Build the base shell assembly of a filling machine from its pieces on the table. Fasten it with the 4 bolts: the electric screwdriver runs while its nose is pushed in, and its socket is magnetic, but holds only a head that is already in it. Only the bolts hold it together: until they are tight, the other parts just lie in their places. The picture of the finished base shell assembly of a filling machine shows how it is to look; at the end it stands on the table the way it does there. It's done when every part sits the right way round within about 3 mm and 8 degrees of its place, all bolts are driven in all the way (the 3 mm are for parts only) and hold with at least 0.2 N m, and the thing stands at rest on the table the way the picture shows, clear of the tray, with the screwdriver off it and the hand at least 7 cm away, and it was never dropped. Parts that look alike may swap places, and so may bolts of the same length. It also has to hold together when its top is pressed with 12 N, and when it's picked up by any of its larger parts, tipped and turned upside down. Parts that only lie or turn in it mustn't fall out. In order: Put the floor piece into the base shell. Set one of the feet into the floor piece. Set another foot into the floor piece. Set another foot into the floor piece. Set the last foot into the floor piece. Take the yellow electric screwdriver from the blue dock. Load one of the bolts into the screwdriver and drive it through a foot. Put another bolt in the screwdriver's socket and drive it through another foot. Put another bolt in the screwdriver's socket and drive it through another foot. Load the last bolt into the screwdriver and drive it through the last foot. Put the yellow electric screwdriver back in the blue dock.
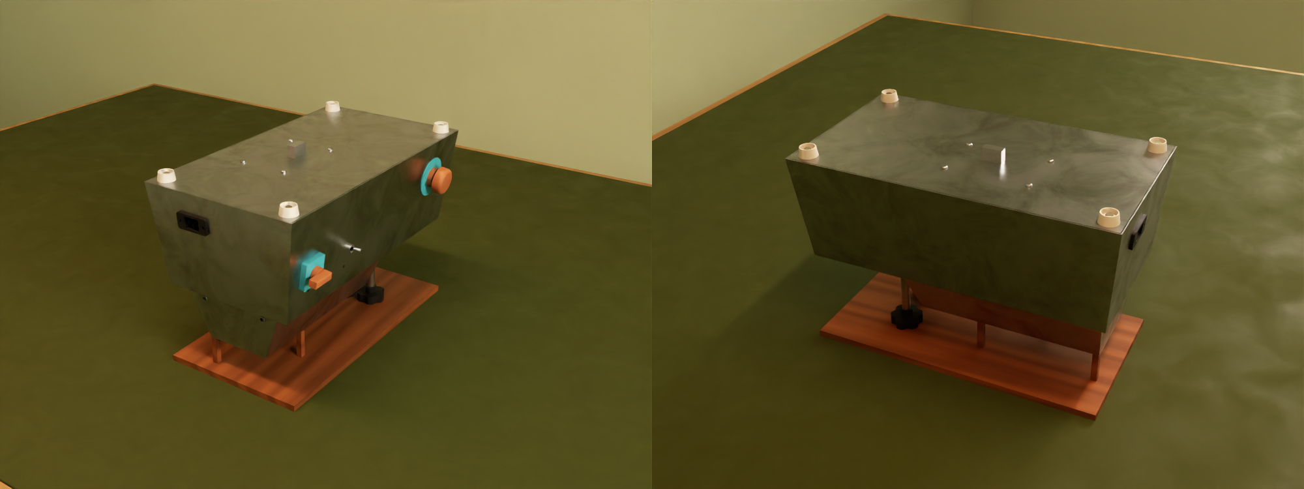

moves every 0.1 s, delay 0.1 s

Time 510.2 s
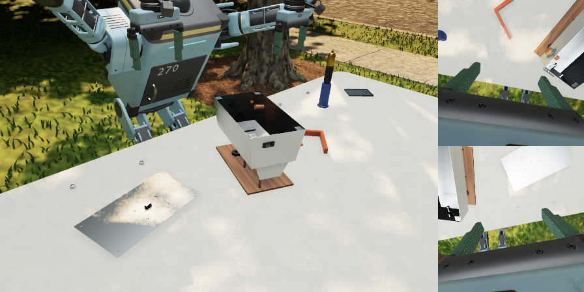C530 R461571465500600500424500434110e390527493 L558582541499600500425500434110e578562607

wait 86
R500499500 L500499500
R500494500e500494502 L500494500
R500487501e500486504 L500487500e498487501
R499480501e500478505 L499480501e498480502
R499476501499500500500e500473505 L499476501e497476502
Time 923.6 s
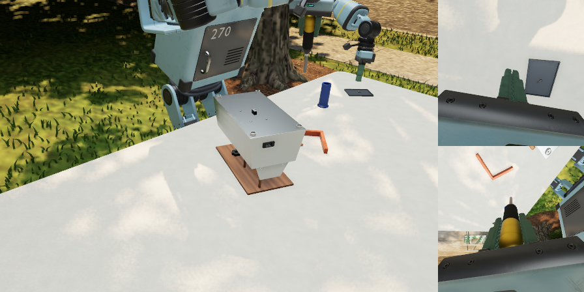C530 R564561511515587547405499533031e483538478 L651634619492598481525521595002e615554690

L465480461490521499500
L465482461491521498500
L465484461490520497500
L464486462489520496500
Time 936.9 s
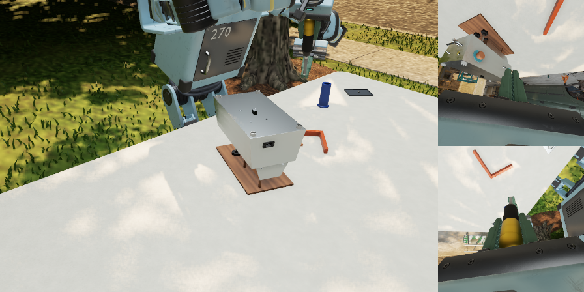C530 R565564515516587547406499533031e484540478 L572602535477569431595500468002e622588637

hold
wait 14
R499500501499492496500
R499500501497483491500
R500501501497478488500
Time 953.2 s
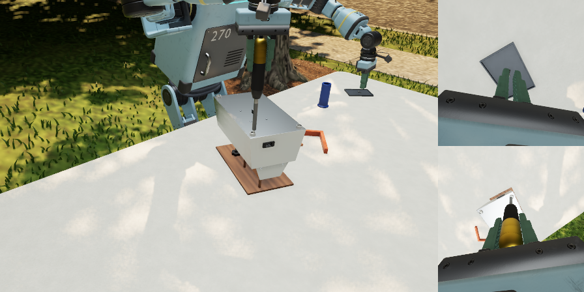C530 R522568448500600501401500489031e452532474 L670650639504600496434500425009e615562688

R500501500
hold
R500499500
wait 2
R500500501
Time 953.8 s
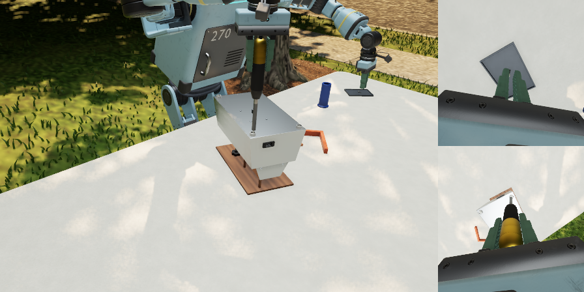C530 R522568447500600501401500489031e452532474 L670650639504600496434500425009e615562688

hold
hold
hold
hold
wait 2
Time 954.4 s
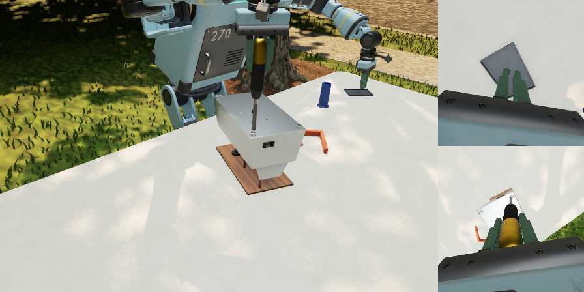C530 R522568448500600500401500489031e452532474 L670650639504600496434500425009e615562688

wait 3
R500499500
R500498500
hold
hold
R500499501
R500500501
R500501500
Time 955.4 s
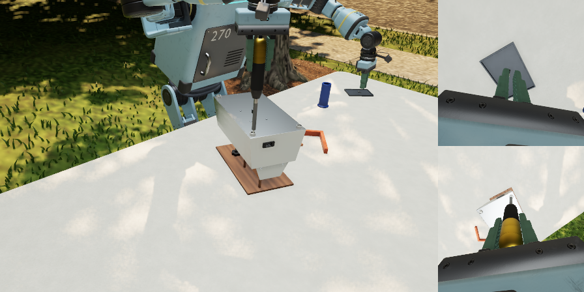C530 R522568448500600501401500489031e452532474 L670650639504600496434500425009e615562688

hold
R500501500
R500500501
hold
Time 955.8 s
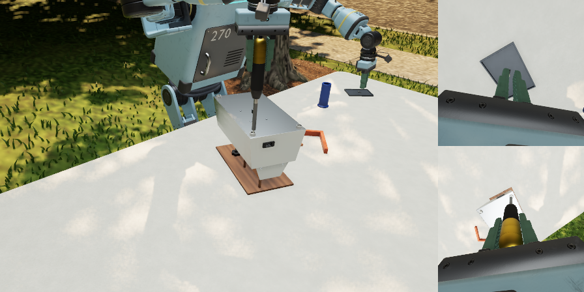C530 R522568448500600501401500489031e452532474 L670650639504600496434500425009e615562688

R500500500
hold
hold
hold
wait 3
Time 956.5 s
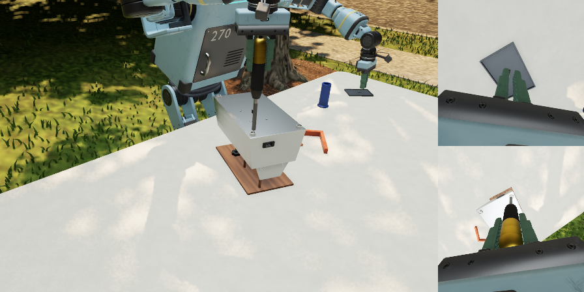C530 R522568448500600501401500489031e452532474 L670650639504600496434500425009e615562688

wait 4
R500499501
hold
R499498500
R499499500
R500500500
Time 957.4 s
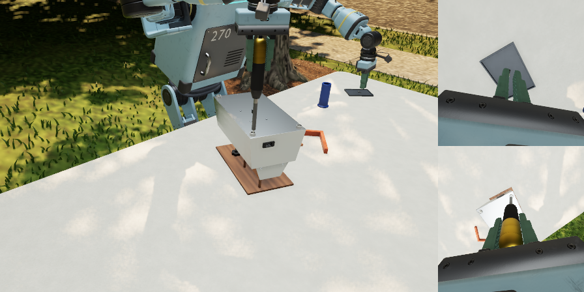C530 R522568448500600501401500489031e451532474 L670650639504600496434500425009e615562688

R500501500
R500499500
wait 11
R500498500
R500497500
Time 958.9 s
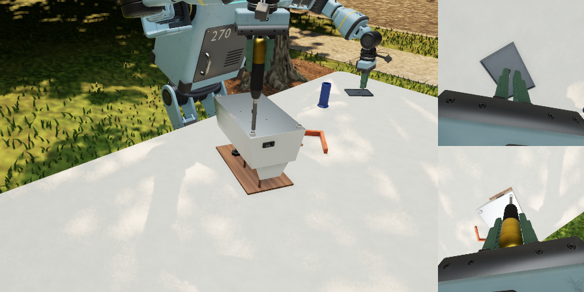C530 R522568448500600501401500489031e451532474 L670650639504600496434500425009e615562688

hold
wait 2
R500500500
hold
R500501500
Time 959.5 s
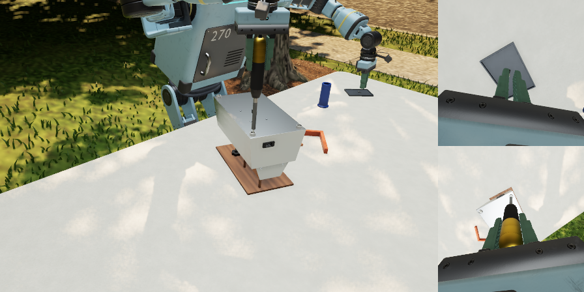C530 R522567448500600501401500489031e452532474 L670650639504600496434500425009e615562688

hold
R499500500
R500499500
hold
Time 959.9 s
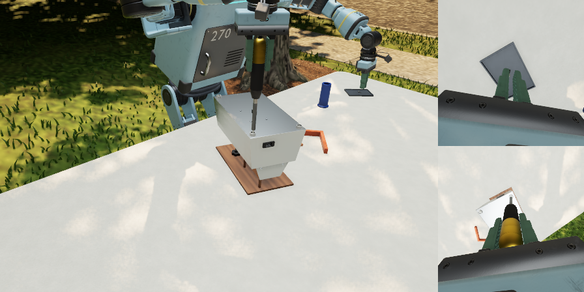C530 R521568448500600501401500489031e451532474 L670650639504600496434500425009e615562688

hold
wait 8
R500497500
R499491499
R499486497
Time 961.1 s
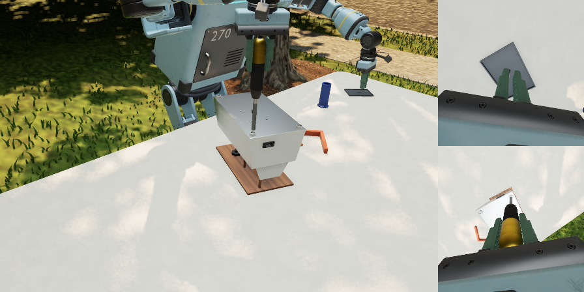C530 R521567448500600501401500489031e452531474 L670650639504600496434500425009e615562688

R501487493
R502491492
hold
R500498499
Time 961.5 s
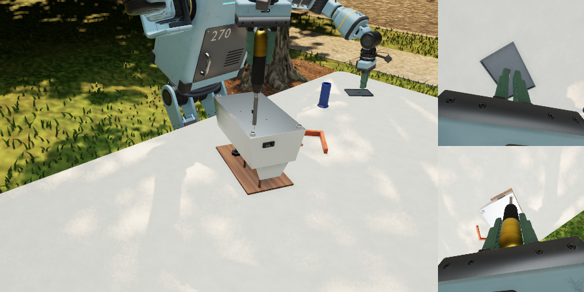C530 R522563445500600501401500489031e454530474 L670650639504600496434500425009e615562688

hold
hold
hold
hold
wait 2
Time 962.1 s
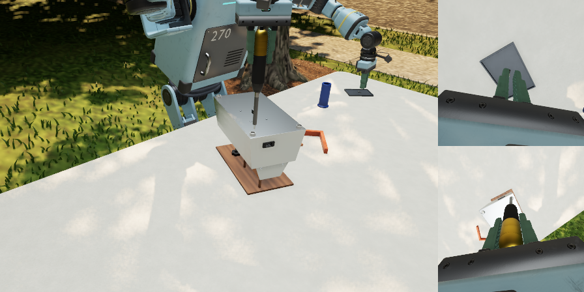C530 R522563445500600501401500489031e454530474 L670650639504600496434500425009e615562688

hold
hold
hold
hold
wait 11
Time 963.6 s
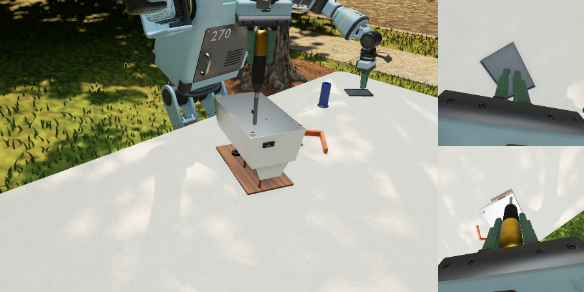C530 R522563445500600501401500489031e454530474 L670650639504600496434500425009e615562688

hold
hold
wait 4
R500500501
R500501503
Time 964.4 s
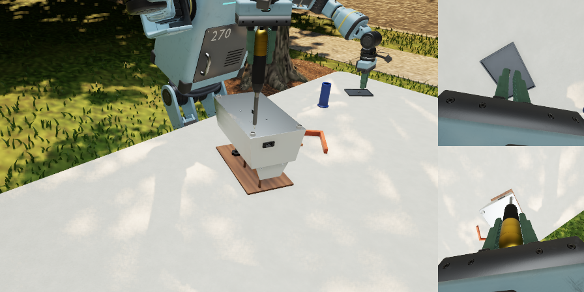C530 R522563445500600501401500489031e454530474 L670650639504600496434500425009e615562688

R499501505
R499501505
R499502505
R499502505
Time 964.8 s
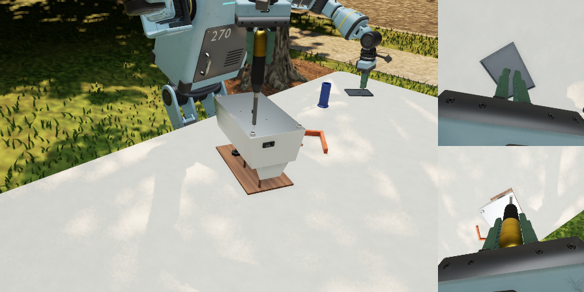C530 R521564447500600501401500489031e452530474 L670650639504600496434500425009e615562688

R500503503
R500504501
R500504500
R501503500
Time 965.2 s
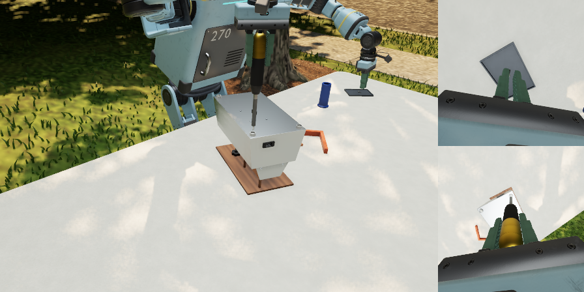C530 R521566448500600501401500489031e452531474 L670650639504600496434500425009e615562688

R501503500
R500502501
R500501501
R500501500
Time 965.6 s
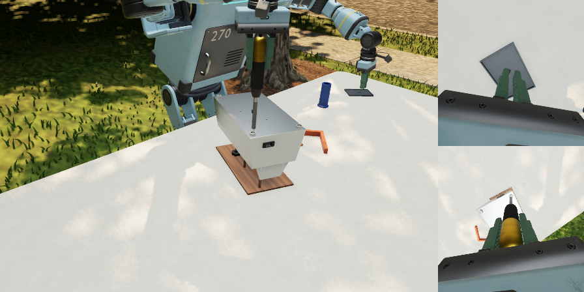C530 R522567448500600501401500489031e452532474 L670650639504600496434500425009e615562688

R500502500
R500502500
R500501500
R500499500
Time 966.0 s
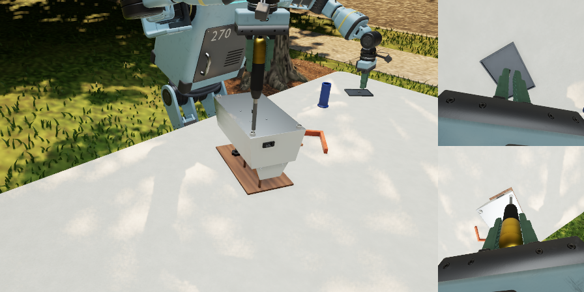C530 R522568448500600501401500489031e452532474 L670650639504600496434500425009e615562688

hold
hold
R500499501
hold
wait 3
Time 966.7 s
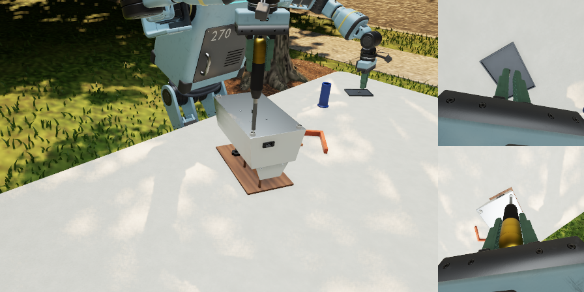C530 R522568448500600501401500489031e452532474 L670650639504600496434500425009e615562688

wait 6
R499498500
hold
hold
R500500500
hold
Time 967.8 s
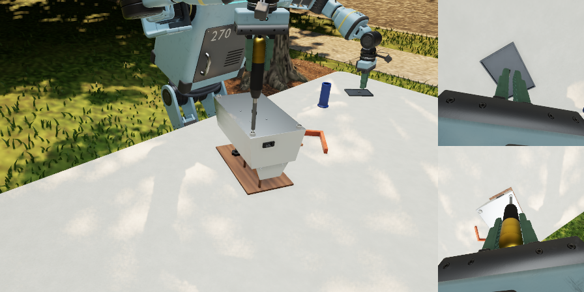C530 R521568448500600501401500489031e451532474 L670650639504600496434500425009e615562688

R500501500
hold
R500499500
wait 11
R500500501
R500499501
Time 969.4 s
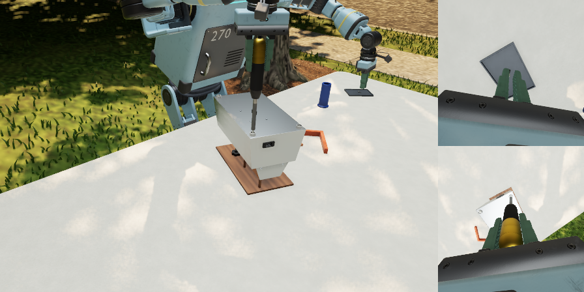C530 R521568448500600501401500489031e451532474 L670650639504600496434500425009e615562688

hold
R500498500
hold
R501500500
hold
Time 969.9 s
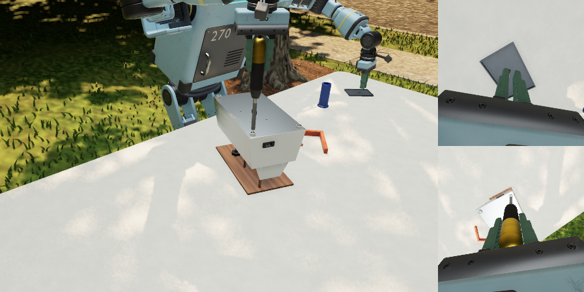C530 R522568448500600501401500489031e452533474 L670650639504600496434500425009e615562688

R500501499
R500499500
hold
hold
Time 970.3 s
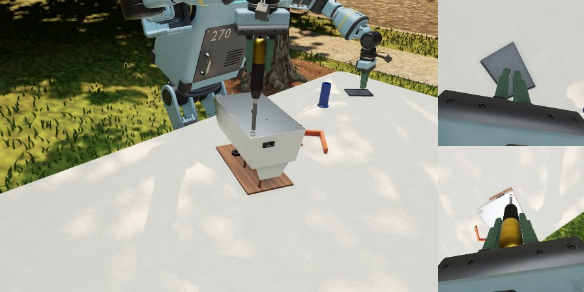C530 R522568448500600501401500489031e452533474 L670650639504600496434500425009e615562688

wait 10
R500498500
R500497500
hold
R500499500
R500500500
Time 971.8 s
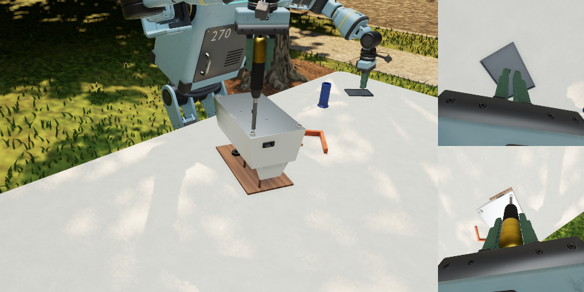C530 R522567448500600501401500489031e452532474 L670650639504600496434500425009e615562688

R499501500
hold
R500500500
R500500500
hold
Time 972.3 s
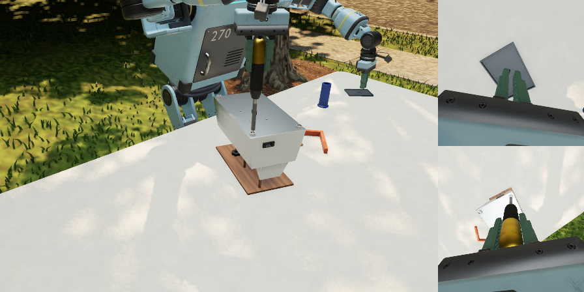C530 R521568448500600501401500489031e451533474 L670650639504600496434500425009e615562688

R500501500
hold
R500501500
R500501500
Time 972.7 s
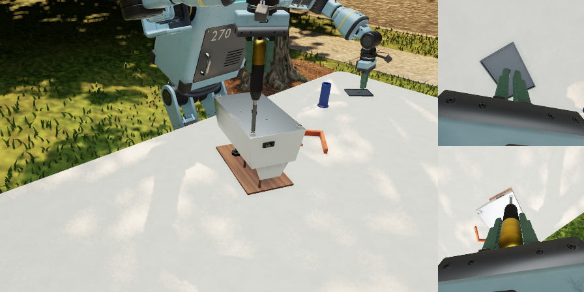C530 R521569448500600501401500489031e451533474 L670650639504600496434500425009e615562688

R499501500
R499501501
R500501501
R500501501
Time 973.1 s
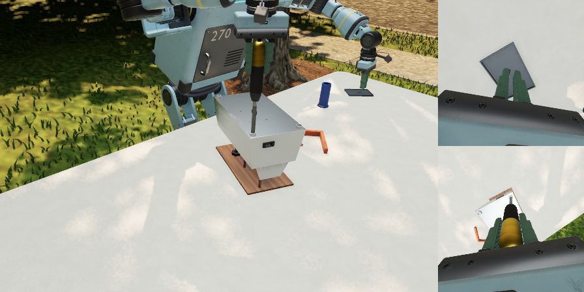C530 R521569448500600500401500489031e451533474 L670650639504600496434500425009e615562688

R500499500500500500500
hold
hold
hold
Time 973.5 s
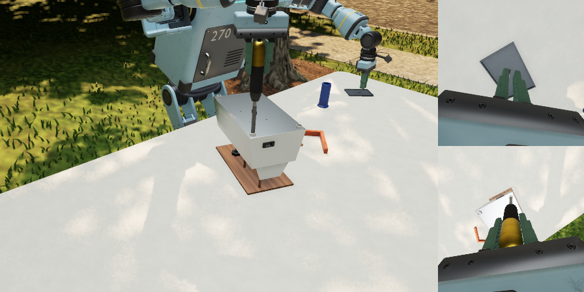C530 R521569448500600501401500489031e451533474 L670650639504600496434500425009e615562688

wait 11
R500500500
R500502500
R500505500
R500507500
R500506500
R500506500501500501500
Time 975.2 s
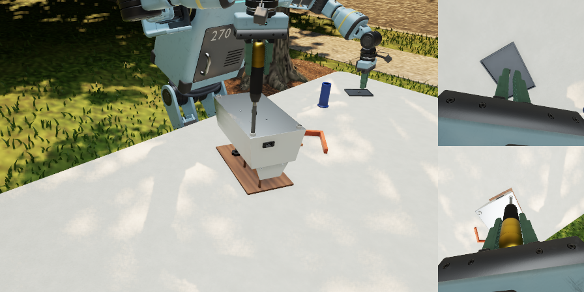C530 R521570448500600500401500489031e451534473 L670650639504600496434500425009e615562688

R500506500
R500507500
hold
R499507500
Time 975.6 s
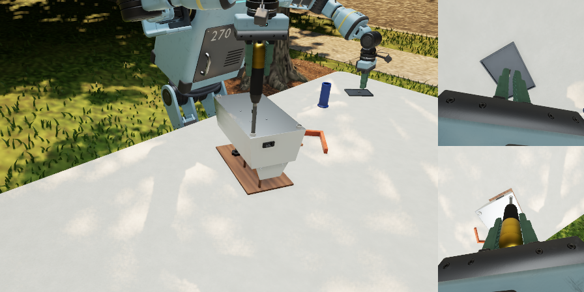C530 R521571448500600500401500489031e451534473 L670650639504600496434500425009e615562688

hold
R499508500
hold
hold
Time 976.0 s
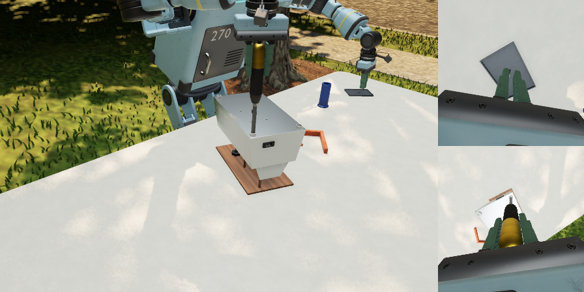C530 R521571448500600500401500489031e451534473 L670650639504600496434500425009e615562688

hold
hold
R500508500
hold
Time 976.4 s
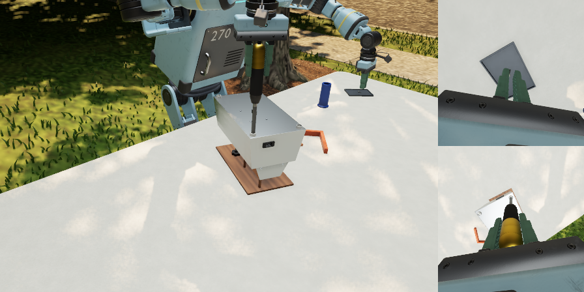C530 R521571448500600500401500489031e451534473 L670650639504600496434500425009e615562688

R499508500
hold
hold
hold
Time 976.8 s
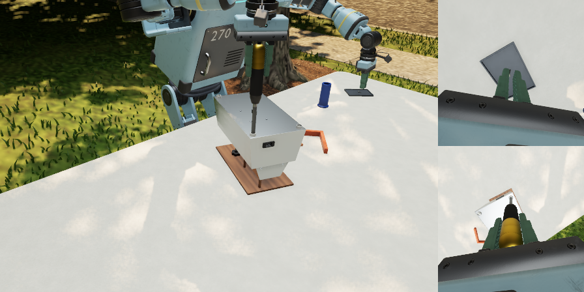C530 R521571448500600500401500489031e451534473 L670650639504600496434500425009e615562688

R500508500
hold
R499508500
R499508500
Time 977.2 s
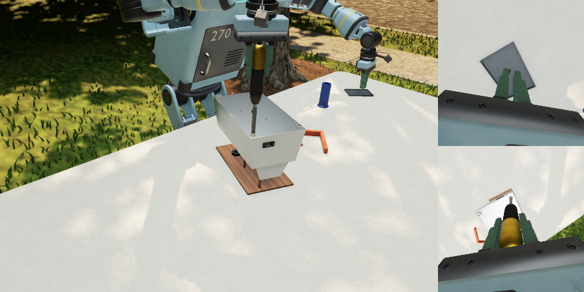C530 R521571448500600500401500489031e451534473 L670650639504600496434500425009e615562688

hold
hold
R499509500
hold
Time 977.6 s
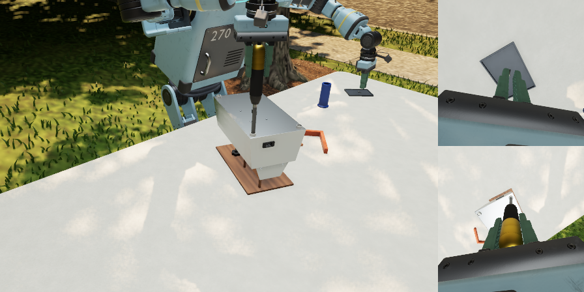C530 R521571448500600500401500489031e451534473 L670650639504600496434500425009e615562688

hold
hold
hold
hold
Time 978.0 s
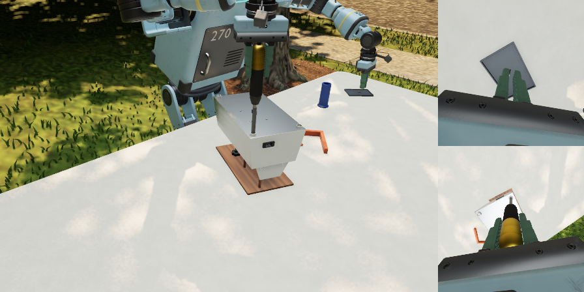C530 R521572448500600500401500489031e451535473 L670650639504600496434500425009e615562688

hold
hold
hold
R500508500
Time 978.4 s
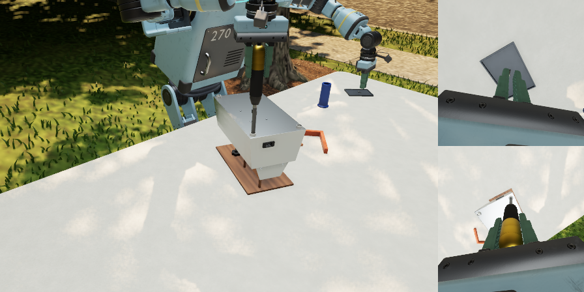C530 R521572448500600500401500489031e450535473 L670650639504600496434500425009e615562688

hold
R499509500
hold
hold
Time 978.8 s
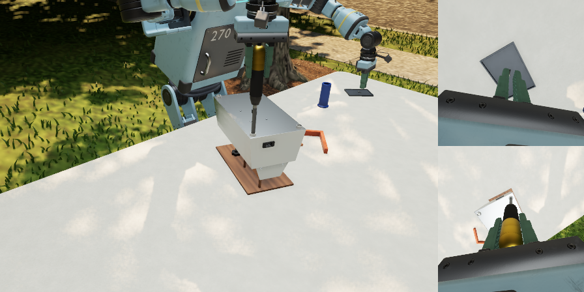C530 R521572448500600500401500488031e451535473 L670650639504600496434500425009e615562688

hold
hold
hold
hold
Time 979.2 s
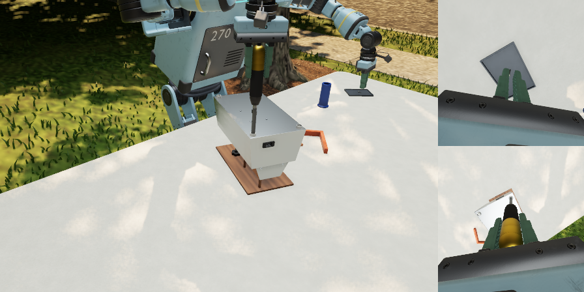C530 R521572448500600499401500489031e451535473 L670650639504600496434500425009e615562688

R499508500
hold
hold
hold
hold
hold
R499509500
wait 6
Re519564494
hold
R498509498
hold
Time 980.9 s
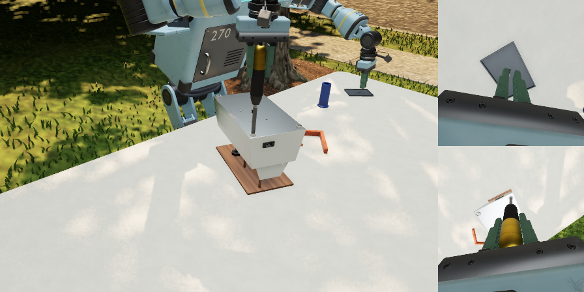C530 R522572448498600498401498488031e456548472 L670650639504600496434500425009e615562688

hold
hold
hold
hold
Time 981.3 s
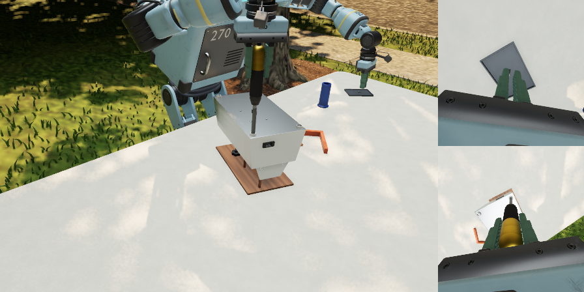C530 R521572448500600500401500489031e456550472 L670650639504600496434500425009e615562688

hold
hold
hold
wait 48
R500506500 L499503500
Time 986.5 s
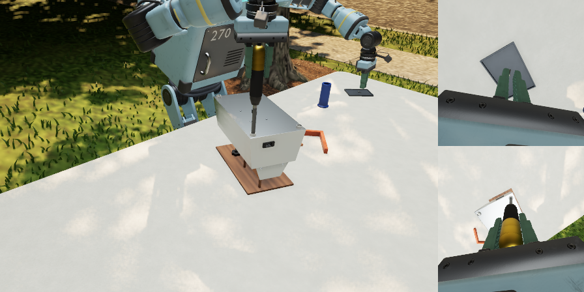C530 R521572448500600500401500489031e456550472 L670650639504600496434500425009e615562688

R500502500 L498507501
R500498500e498494500 L497509501
R499495500 L497508502
R499489500e498488501 L498505501
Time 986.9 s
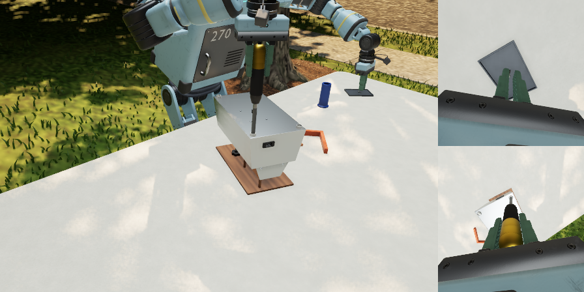C530 R522571448500600500401500489031e456548472 L668653640504600496434500425009e615563688

R499479501e500480502
R504478508502501500500e503480502
R511486518504503500500e507485502
R519492528507506499500e509485502
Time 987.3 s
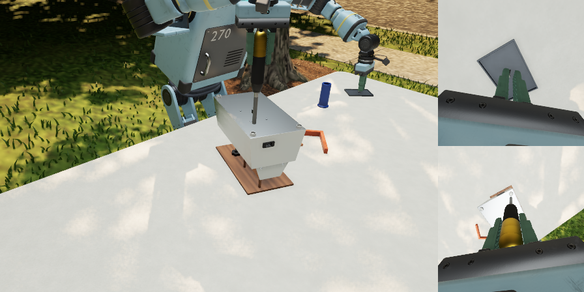C530 R523563451500600504400500491031e457541472 L668654640504600496434500425009e615563688

R526494537509508498500e510481503
R529500543510508499500e512482504 L499502501
R530498545510508499500e513482505
R530499545511508499500
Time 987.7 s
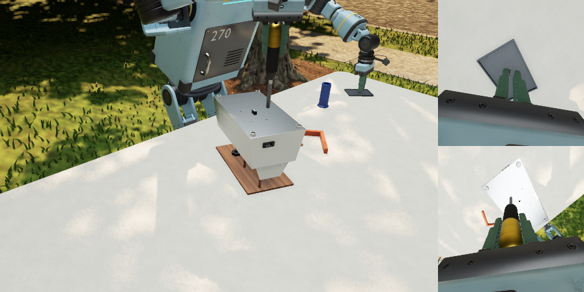C530 R536561469503598517400503504031e462532474 L669653640505600496434500425009e615563688

R530502544511509499500
R530498544511509498500e519500503
R529499544511508499500
R530499545511508499500
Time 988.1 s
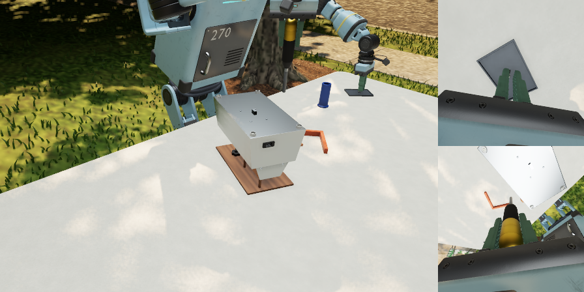C530 R549561489508594533402502517031e471532475 L669653640504600496434500425009e615563688

R530501545511509499500
R528499541510508498500
R524498535508506498500
R518498526506505499500
